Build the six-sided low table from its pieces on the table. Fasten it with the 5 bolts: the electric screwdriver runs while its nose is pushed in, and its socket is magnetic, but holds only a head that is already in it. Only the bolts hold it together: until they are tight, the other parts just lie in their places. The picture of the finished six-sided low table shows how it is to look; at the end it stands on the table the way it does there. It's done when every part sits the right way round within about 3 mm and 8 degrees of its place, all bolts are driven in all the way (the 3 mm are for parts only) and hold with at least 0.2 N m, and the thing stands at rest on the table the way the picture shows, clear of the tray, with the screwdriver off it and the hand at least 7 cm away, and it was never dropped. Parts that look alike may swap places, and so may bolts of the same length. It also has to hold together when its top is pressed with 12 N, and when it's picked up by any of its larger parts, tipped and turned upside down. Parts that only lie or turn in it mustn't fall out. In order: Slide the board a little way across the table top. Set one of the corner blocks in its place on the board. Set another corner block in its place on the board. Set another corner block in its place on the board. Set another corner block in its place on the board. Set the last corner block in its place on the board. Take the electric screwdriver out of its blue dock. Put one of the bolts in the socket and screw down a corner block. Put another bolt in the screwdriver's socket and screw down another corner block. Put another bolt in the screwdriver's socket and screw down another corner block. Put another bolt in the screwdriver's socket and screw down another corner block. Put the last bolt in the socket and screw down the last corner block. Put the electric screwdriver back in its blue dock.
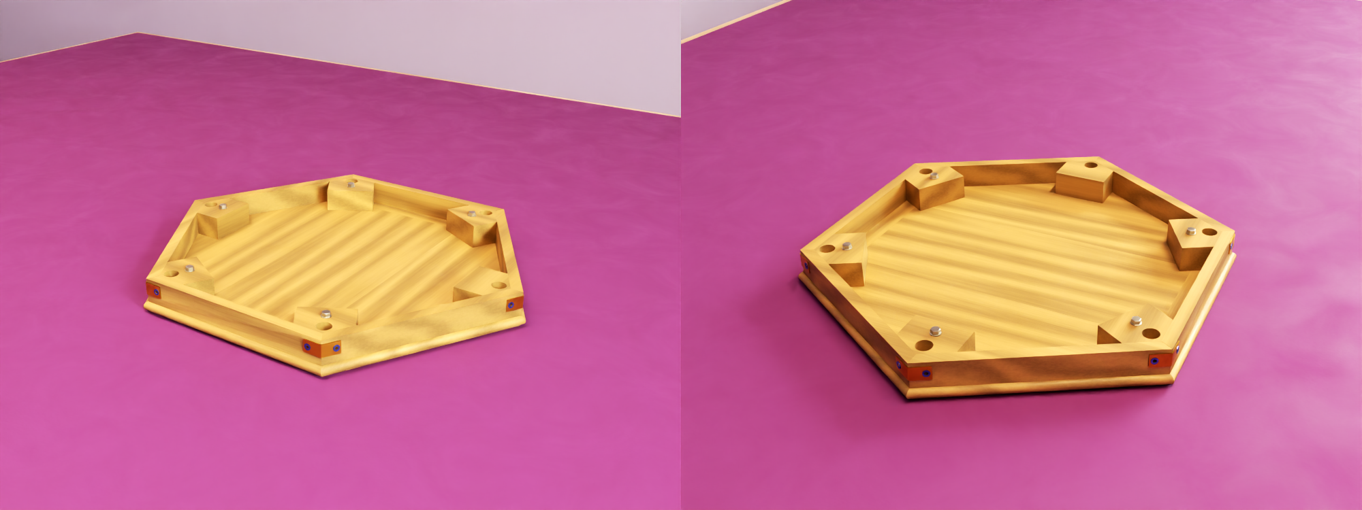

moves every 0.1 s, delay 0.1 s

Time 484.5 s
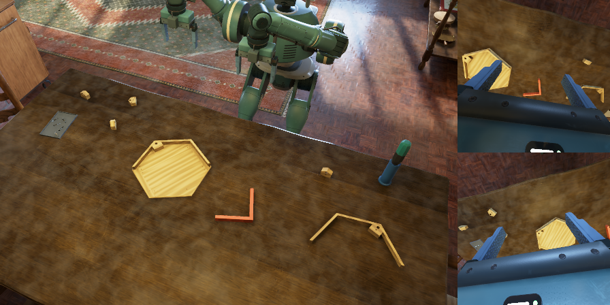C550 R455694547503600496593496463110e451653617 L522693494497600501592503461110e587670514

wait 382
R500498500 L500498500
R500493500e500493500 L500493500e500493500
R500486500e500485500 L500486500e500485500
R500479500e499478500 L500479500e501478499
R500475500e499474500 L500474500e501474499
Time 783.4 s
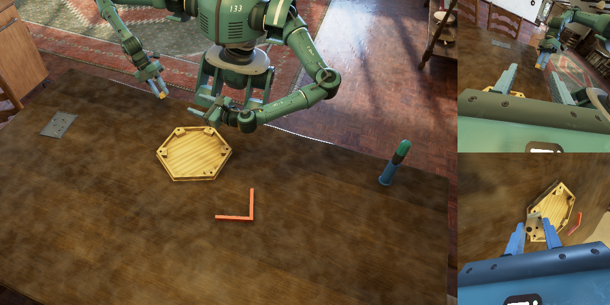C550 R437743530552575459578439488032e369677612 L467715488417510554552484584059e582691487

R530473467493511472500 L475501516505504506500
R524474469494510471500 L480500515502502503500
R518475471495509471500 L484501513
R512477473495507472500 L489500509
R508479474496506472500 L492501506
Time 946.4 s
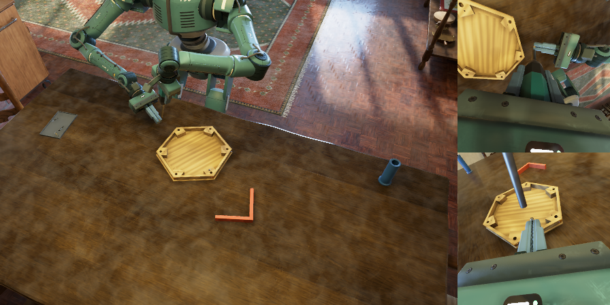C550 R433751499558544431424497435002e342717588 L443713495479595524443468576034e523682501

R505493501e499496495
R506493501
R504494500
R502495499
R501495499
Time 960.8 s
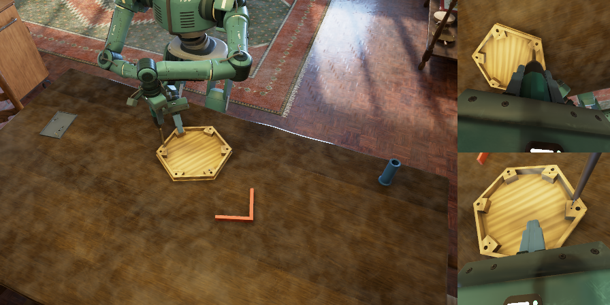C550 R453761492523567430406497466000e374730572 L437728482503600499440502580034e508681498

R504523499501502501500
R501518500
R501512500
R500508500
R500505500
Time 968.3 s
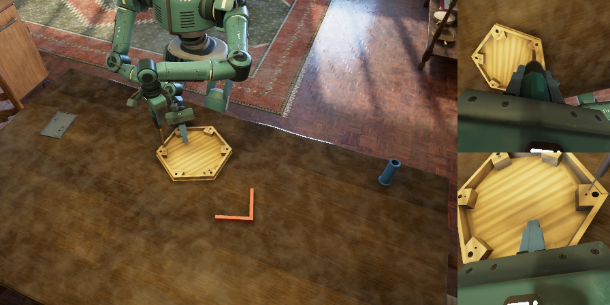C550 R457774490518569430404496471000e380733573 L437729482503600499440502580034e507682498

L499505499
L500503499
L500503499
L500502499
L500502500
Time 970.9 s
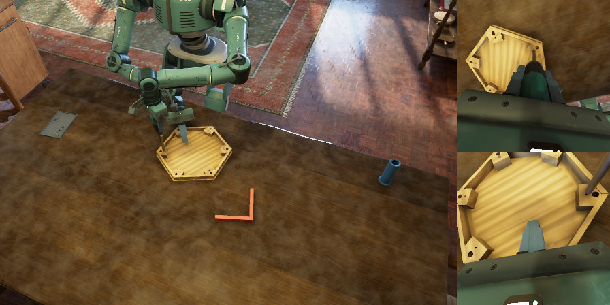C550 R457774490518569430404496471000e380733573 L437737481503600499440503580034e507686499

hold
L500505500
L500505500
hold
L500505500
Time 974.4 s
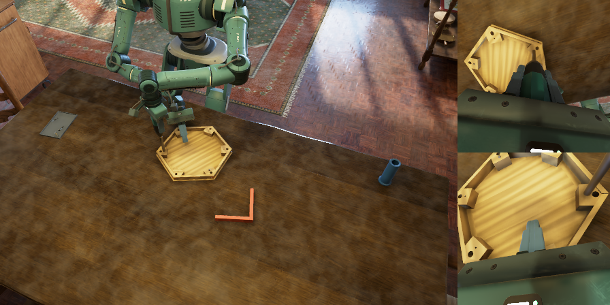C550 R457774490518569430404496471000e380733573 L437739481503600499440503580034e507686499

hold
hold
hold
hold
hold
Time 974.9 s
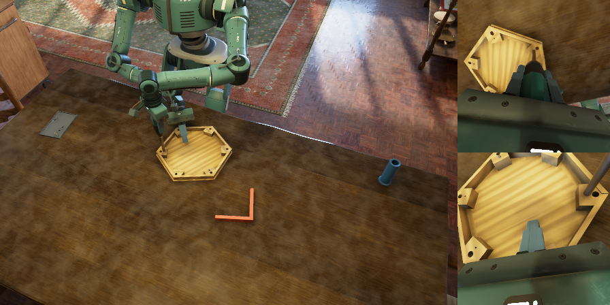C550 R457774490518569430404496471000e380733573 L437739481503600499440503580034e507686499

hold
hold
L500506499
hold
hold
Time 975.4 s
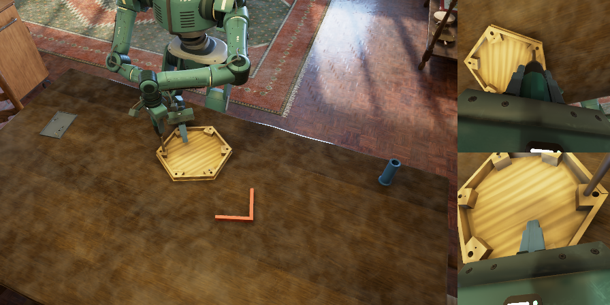C550 R457774490518569430404496471000e380733573 L437739481503600499440503580034e507686499

L500505500
hold
hold
hold
L500506499
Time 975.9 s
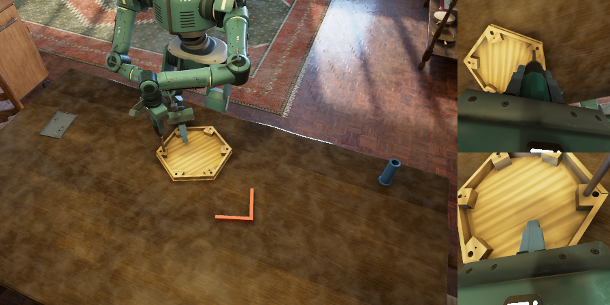C550 R457774490518569430404496471000e380733573 L437739481503600499439503579034e507687499

hold
hold
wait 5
Le501508501
hold
hold
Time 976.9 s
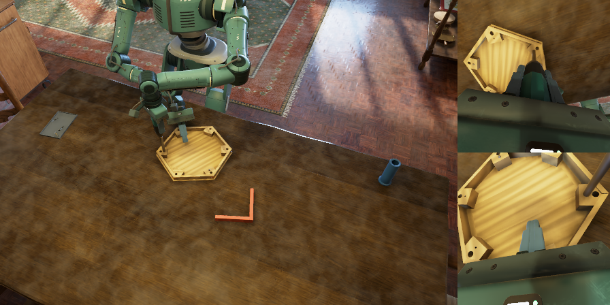C550 R457774490518569430404496471000e380733573 L437739481503600499440502580034e507687499

hold
hold
hold
hold
hold
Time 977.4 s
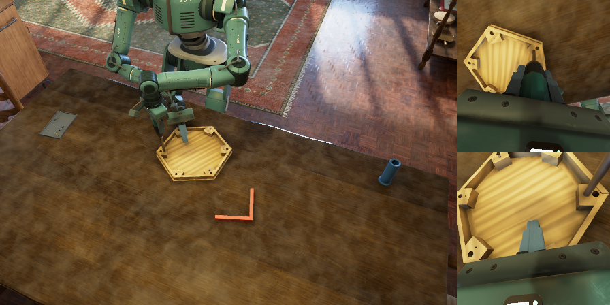C550 R457774490518569430404496471000e380734573 L437739481503600499440502580034e507688499

hold
hold
hold
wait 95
L500505500
hold
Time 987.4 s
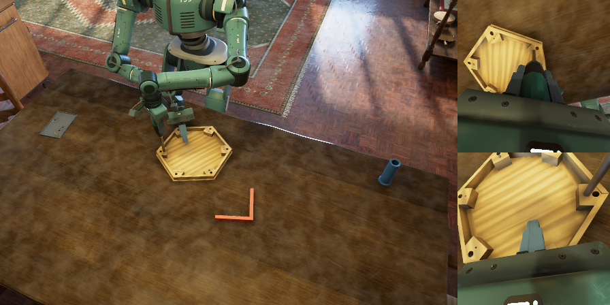C550 R457774490518569430404496471000e380734573 L437739481503600499440502580034e507688499

L500503500
L500502499
L500498499
L500494500
L500489500
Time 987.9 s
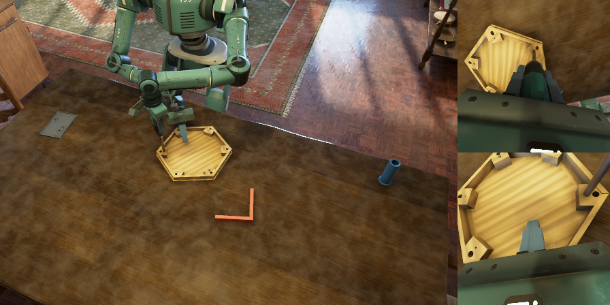C550 R457774490518569430404496471000e380734573 L437738481503600499440502580034e507688499

L500481500
R498504501 L500477499
R498503501 L499478499
R499498500 L499481500
R499492500 L500484500
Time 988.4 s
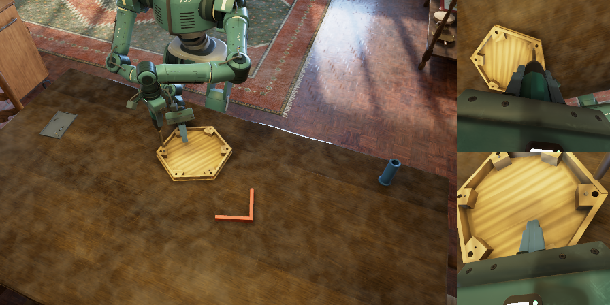C550 R457774490518569430404496471000e379733573 L437729481503600499440502580034e507684499

R499483500 L500490500
R496478501501501500518 L500494500
R490478501502501499500
R482480503503502499500
R471483504505503499500
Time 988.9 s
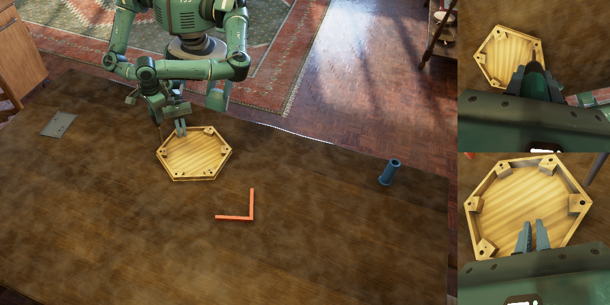C550 R454765491518571432404497472014e377731571 L437726481503600499440502580034e506682498

R462489507508504499500e474492508
R454493508509505499500 L500498501
R450496509510505498500 L501496503501500501500
R449498509510505498500 L504491508502500502500
R448499510510506499500 L506486513504500503500
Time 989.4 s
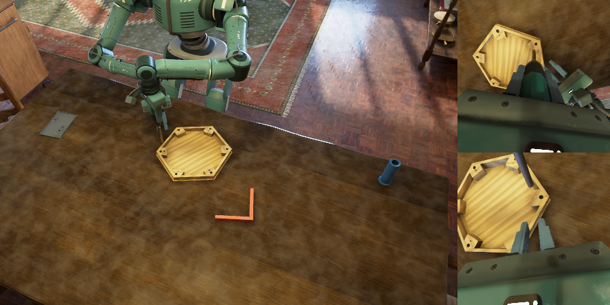C550 R434761494515579440402503479018e362726575 L437725482502600500440502580034e507681498

R448499511510506499500 L509482519506500505500
R447498510510506499500 L512479525508500507500
R447500510510506499500e476487518 L514480530509500508500
R448501510510506500500 L515481533510500509500
R447503511510507500500 L515486532510500509500
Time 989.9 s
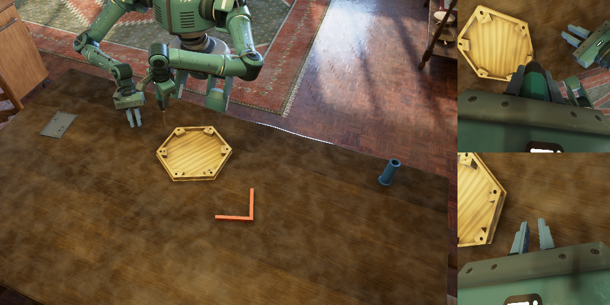C550 R404761500511589455401508492018e346719584 L442716494491599512441485579034e517681499

R447502510510507500500 L514490529509500508500
R448502510510507500500 L510495522507501505500
R447502509510507500500 L506498515505501503500
R446504509510507501500 L503499508503500502500
R447504509510507501500
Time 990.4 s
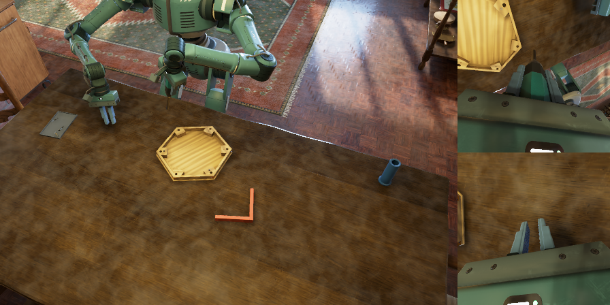C550 R376763505506595471401508506018e336711592 L448712506480595524443469577034e528684502

R447505510510507501500
R447505510509507501500
R447506511509507502500
R447506511509507502500
R448507510509507502500
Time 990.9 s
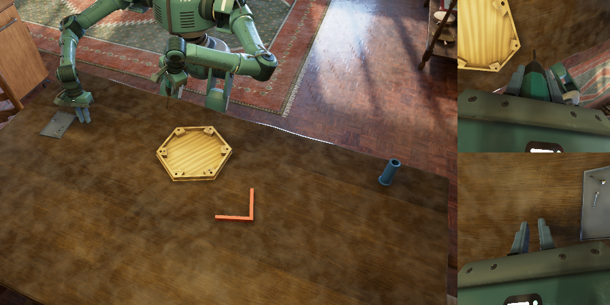C550 R348766511502599487402504519018e332706596 L448712506480595524443468576034e529684502

R448507509509507502500
R453509509508506503500
R461511508507505502500
R471512506505504502500
R481512504503503502500
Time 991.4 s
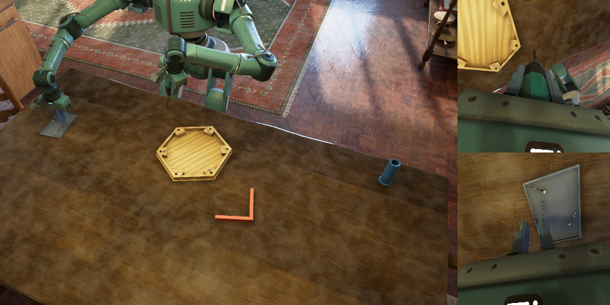C550 R324771515498600501405498530018e332704594 L448712506480595524443468576034e529684502

R490510502
R496507501
R499504500
R500502500
hold
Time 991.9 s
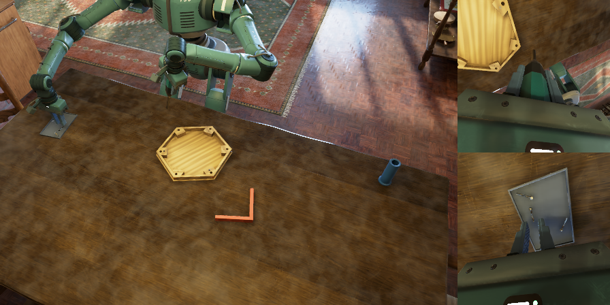C550 R320775516497600503405496532018e333705592 L448712506480595524443468576034e529684502

hold
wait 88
R500500500501500500492
R500501500
R500501499
R499503498
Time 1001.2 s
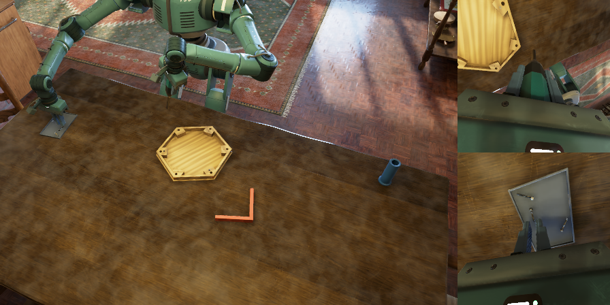C550 R320775516496600504405495532010e333705592 L448712506480595524443468576034e529684502

R499504497
R499504497500499500500
R499504497
R498504497499499500500
R498505497
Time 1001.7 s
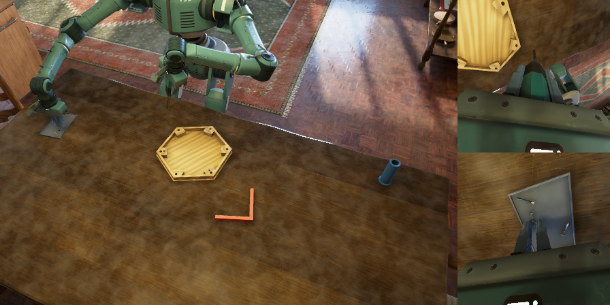C550 R319777515496600504405495531010e334705590 L448712506480595524443468576034e529684502

R499505498500499500500
R500505499
R500505499
R500505500
R500504500
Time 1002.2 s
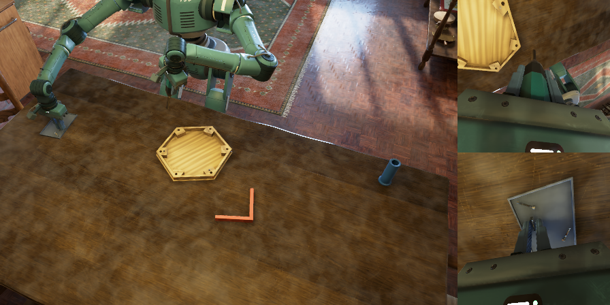C550 R319780514496600504405496530010e335706588 L448712506480595524443468576034e529684502

hold
hold
R500502500500500500490
hold
hold
hold
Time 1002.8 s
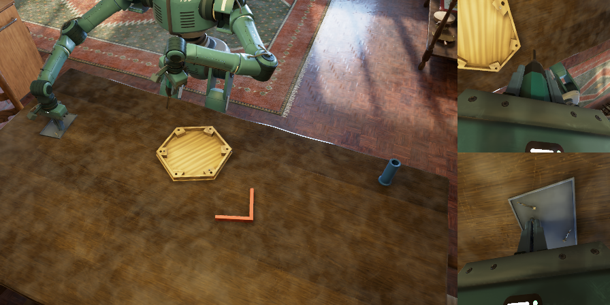C550 R319780514497600504405496530002e336706588 L448712506480595524443468576034e529684502

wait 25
R499500501
R500497501
R500491501
R502485500499500499500
R508481500498498498500
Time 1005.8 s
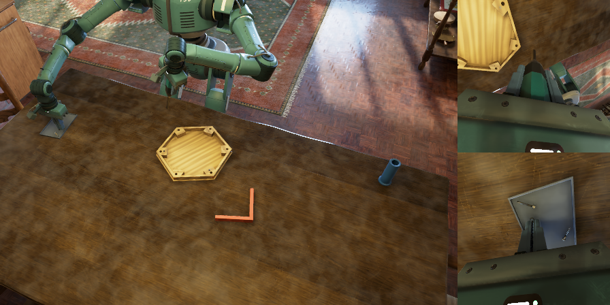C550 R319779514496600504405495530002e335706588 L448712506480595524443468576034e529684502

R516479499497496497500
R527480500494493495500
R537484500492490493500
R546487500489488492500
R551489500487486492500
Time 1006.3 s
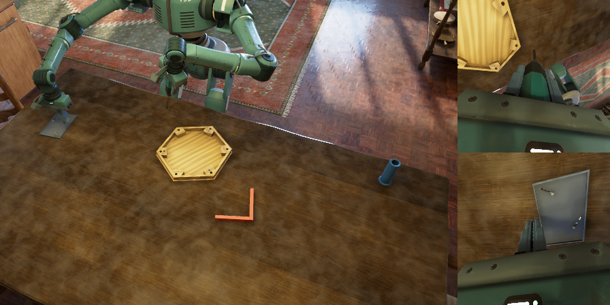C550 R330769513503600495402504520002e331704595 L448712506480595524443468576034e529684502

R554490500486486492500
R554490500486486492500
R555490499485486492500
R555491499485486493500
R555491500484486494500
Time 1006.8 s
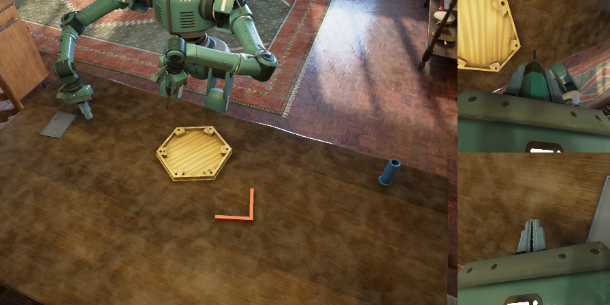C550 R358762513520594474402519493002e330707605 L448712506480595524443468576034e529684502

R555491500483486494500e502506510
R554491500483487494500e501503507
R554492500483488495500e500502503
R554493501482489496500
R553493502481489497500
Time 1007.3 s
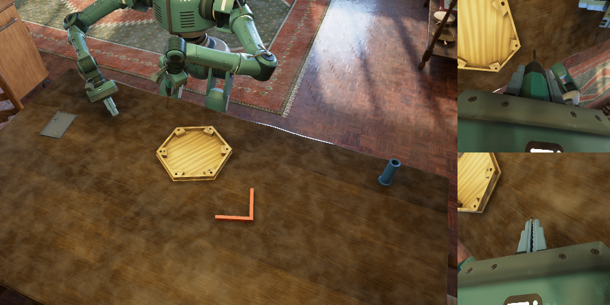C550 R388757513538581454409522464002e331710609 L448712506480595524443468576034e529684502

R554493502481490497500e508513498
R554493501481490497500e507508491
R554493500481491497500e507508487
R552494501481492498500e510511486
R547496499484493499500e513514485
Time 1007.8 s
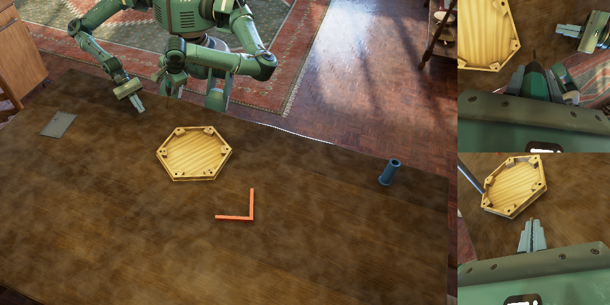C550 R416752513551560438419510443002e335715606 L448712506480595524443468576034e529684502

R541498496487494499500e516515484
R531500493491497499500e514513484
R522502493494498499500
R513502494497499500500e507503488
R507502496
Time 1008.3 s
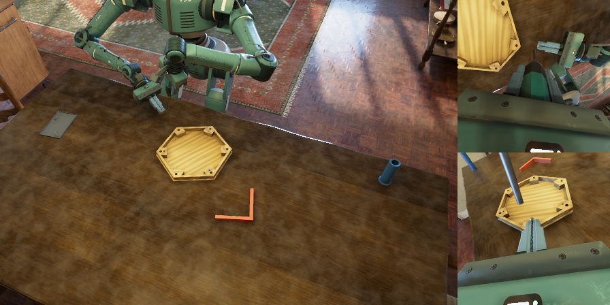C550 R436750512558545432424498435002e342722599 L448712506480595524443468576034e529684502

R503501497
hold
hold
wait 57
R500499500
R501498500
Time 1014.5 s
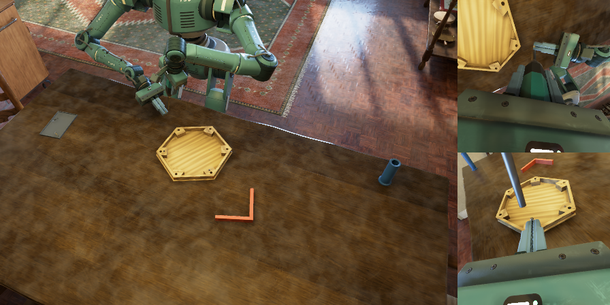C550 R438751510558545432424498435002e343723596 L448712506480595524443468576034e529684502

R502496501
R504494501
R506493501
R505493500
R503494500
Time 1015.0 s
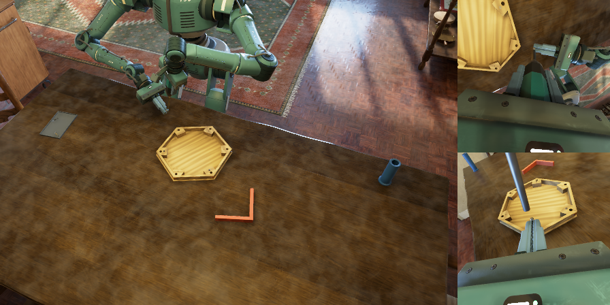C550 R440749511558545432424498435002e343723596 L448712506480595524443468576034e529684502

R502495499
R501495499
R501495499
R501495500
R501496500
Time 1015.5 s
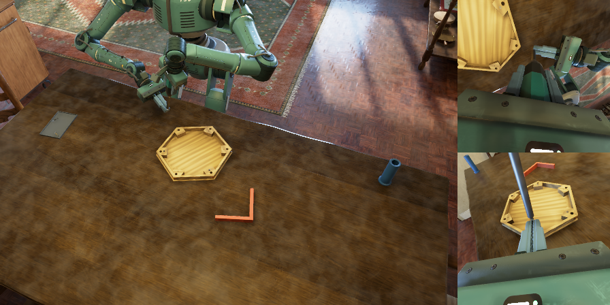C550 R441746510558545432424498435002e344722594 L448712506480595524443468576034e529684502

R500496499
R501496499
R501495499
R502495499 L500501501
R501495499
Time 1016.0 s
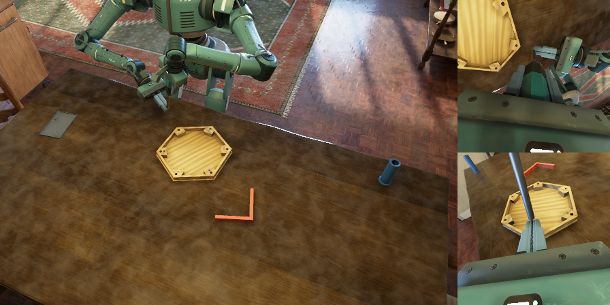C550 R441745510557545432424498435002e343722593 L448712506480595524443468576034e529684502

R502494499
R502494498
R502494498
R501495499
R501495500
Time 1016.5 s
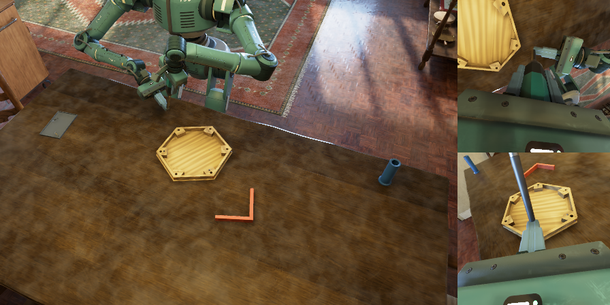C550 R441744510557546432424498435000e343721592 L448711506480595524443469576033e529684503

hold
L499503501
R501497499
R500499500
R501500500 L500502502
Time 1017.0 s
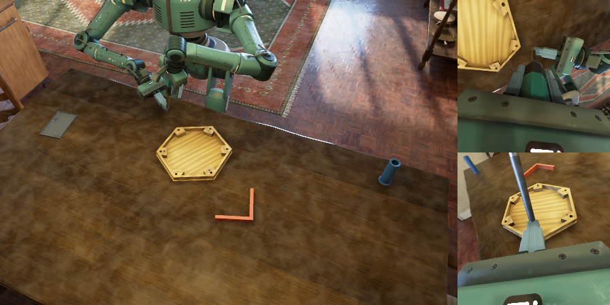C550 R441743510557546432424498435000e343721592 L448711506480595524443468576034e529684502

R501501501
R500501500
hold
hold
hold
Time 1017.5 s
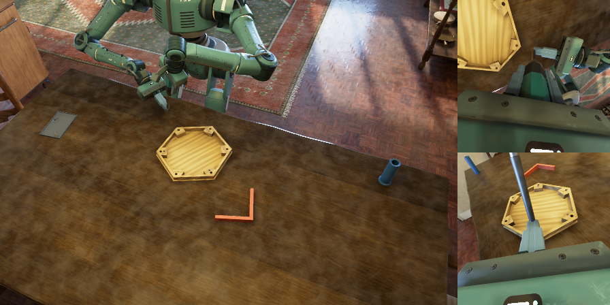C550 R441744510557545432424498435000e343721593 L448712506480595524443469576034e529684502

R500499500
hold
hold
hold
hold
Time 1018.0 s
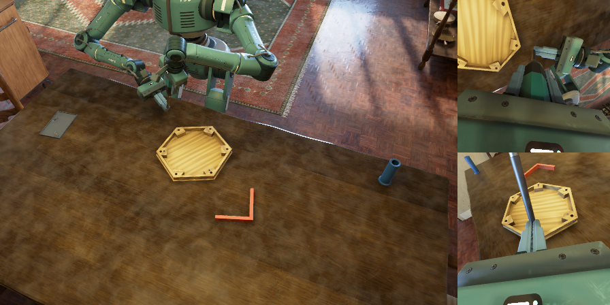C550 R441744510558545432424498435001e343721593 L448712506480595524443469576034e529684503

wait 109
R500499500500500500514
hold
hold
R500501500
hold
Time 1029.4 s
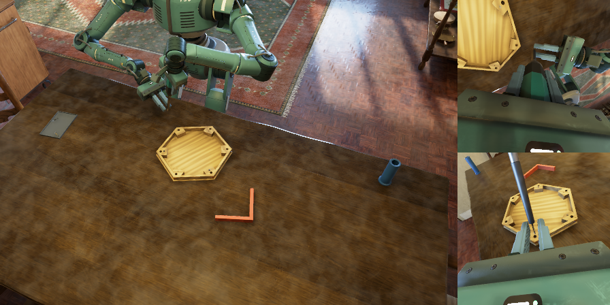C550 R441743510558545432424497435016e343721592 L448712506480595524443468576034e529684502

hold
hold
R498501502
R496500504
R494497507
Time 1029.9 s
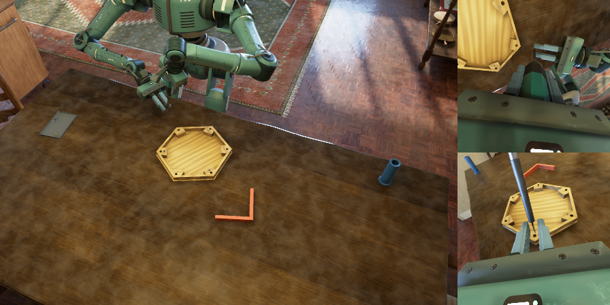C550 R441744510558545432424498435016e343721593 L448712506480595524443468576034e529684502

R492495510 L500499499
R490494511 L500499495499499499500
R490493511 L501498489499497498500
R492494508 L502498480498494496500
R495496505 L503498471497492495500
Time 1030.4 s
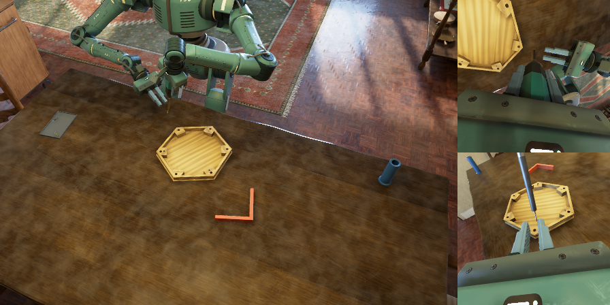C550 R437742515558545432424498435016e339718597 L448712504481595523442470575034e528684502

R501499498501502500500 L504499463496489493500
R505501490502503501500 L505501456496487492500
R511504481503505502500 L505505452495485491500
R515506474505507503500 L506508451494485491500
R519510469507509504500 L506512451493485491500
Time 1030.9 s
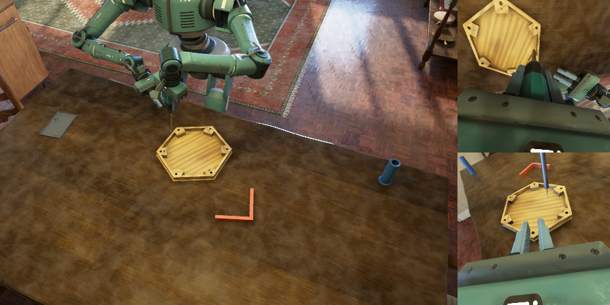C550 R438742510553548430421498439016e341719594 L450714482491599513422485561034e523680500

R521513463507510504500 L506515452493485492500
R522516461507511504500 L505519458494487493500
R522518462507512504500 L503520465495489495500
R522521464507512505500 L502519475496492496500
R522523464506511505484e548507474 L501516483496495497500
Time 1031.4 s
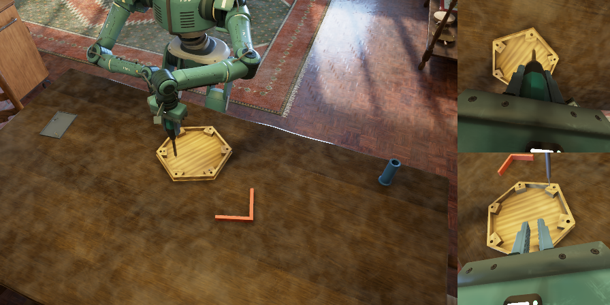C550 R448749493538560429412499453016e360726576 L452722462501600503410499544034e514679499

R519525468505510504500 L500512491
R516527473505509503500 L500508497499499500500
R513528478504508503500 L500504500
R510528483503506502500
R506526490
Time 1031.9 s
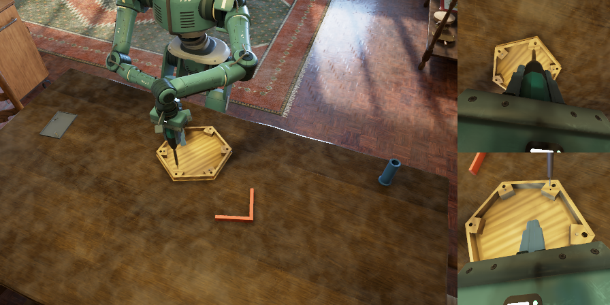C550 R457763476521569430405497469000e383728565 L452728457504600500408503539034e512681499

R502522496
R500517499500501500500
R500513500
R500509501
R500505501
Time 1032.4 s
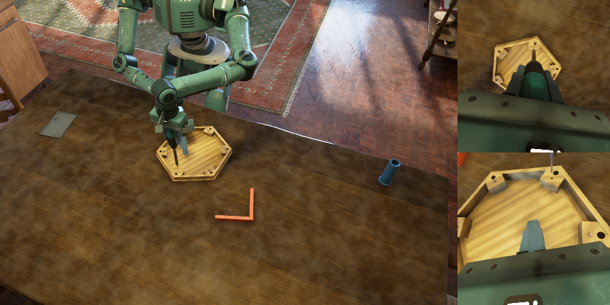C550 R459774474518570431404497472000e389729565 L452728457504600500408503539034e512681499

R499504501
R499505501
hold
hold
hold
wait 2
